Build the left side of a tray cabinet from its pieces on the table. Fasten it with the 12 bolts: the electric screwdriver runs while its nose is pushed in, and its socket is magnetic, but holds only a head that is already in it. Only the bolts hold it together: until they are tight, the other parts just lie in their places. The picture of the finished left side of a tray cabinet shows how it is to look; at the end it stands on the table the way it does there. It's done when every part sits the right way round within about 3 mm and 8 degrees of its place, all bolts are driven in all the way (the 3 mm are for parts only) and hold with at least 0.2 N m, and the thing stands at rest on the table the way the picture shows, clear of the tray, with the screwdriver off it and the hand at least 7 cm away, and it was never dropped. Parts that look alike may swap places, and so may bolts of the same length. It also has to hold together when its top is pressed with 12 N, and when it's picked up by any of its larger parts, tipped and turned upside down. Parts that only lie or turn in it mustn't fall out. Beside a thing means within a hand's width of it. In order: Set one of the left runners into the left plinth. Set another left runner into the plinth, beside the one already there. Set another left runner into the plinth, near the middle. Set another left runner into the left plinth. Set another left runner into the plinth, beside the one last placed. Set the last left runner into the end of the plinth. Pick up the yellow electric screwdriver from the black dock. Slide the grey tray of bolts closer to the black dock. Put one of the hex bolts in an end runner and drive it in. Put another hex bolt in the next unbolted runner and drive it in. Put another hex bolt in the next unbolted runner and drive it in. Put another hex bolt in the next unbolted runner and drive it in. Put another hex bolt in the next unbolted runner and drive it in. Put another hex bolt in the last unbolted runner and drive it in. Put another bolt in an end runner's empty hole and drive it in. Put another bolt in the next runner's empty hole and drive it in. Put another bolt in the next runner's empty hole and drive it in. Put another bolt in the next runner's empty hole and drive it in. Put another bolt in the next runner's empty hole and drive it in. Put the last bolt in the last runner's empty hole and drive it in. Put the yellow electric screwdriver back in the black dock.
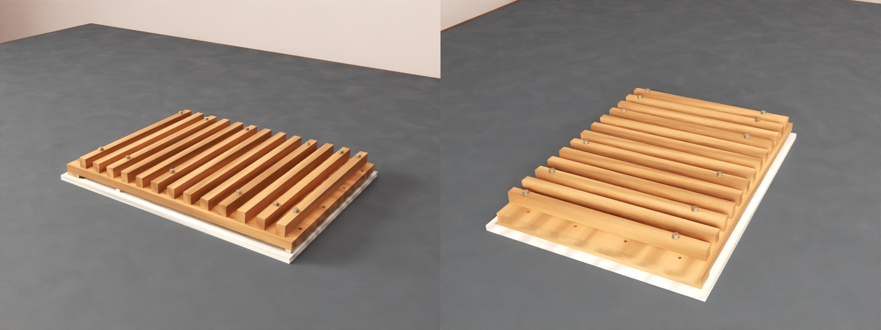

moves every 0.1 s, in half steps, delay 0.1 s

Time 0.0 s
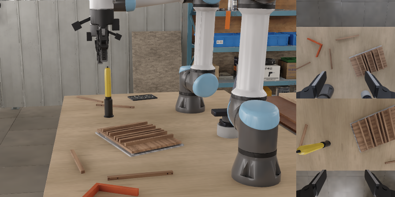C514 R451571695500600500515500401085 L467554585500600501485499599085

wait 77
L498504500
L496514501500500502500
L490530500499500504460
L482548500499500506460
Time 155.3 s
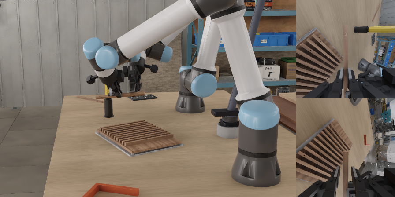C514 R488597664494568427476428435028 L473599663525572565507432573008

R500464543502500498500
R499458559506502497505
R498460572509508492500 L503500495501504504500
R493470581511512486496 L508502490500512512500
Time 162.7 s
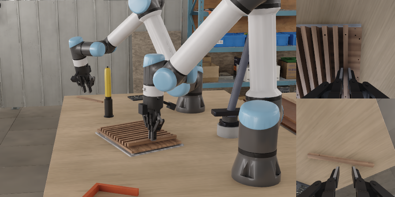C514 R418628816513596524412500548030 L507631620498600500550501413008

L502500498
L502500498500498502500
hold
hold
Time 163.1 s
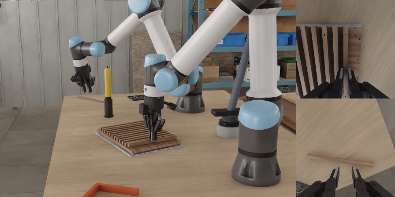C514 R418628816513596524412500548030 L507631620497600500551502414008

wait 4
L500500500502502500500
hold
hold
hold
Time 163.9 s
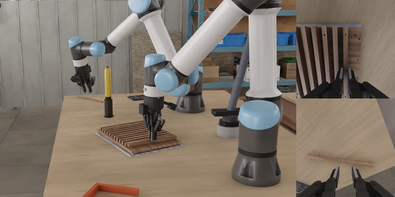C514 R418628816513596524412500548030 L507631620497600501550502413008

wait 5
L500502500
L500504500
hold
L500502500
L500504500
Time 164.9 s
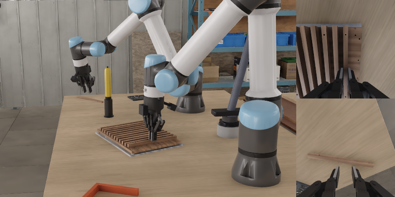C514 R418628816513596524412500548030 L507632620497600501550502413008

hold
hold
L500502500
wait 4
L500502500500500500514
L500502500500500500507
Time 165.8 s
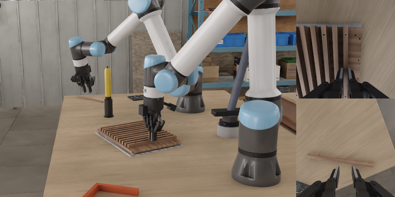C514 R418628816513596524412500548030 L507632620497600501550502413008

L498500500500500502500
hold
L500502500
hold
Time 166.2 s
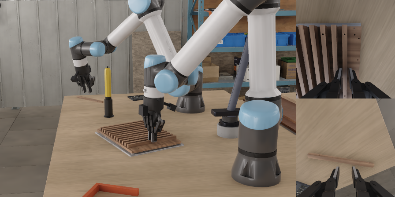C514 R418628816513596524412500548030 L507632619497600501550502413015

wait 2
L500500500
L500498500
L502494500
L502486500
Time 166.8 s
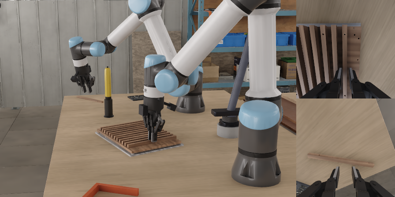C514 R418628816513596524412500548030 L507632619497600501550502413016

L500478500
L500474500
L500476500
L500480500
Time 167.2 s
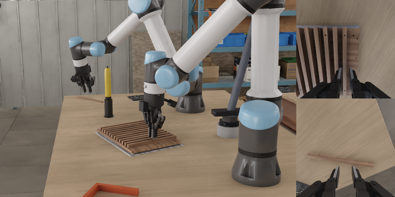C514 R418628816513596524412500548030 L507628619497600501550503413016

L500488500
hold
hold
hold
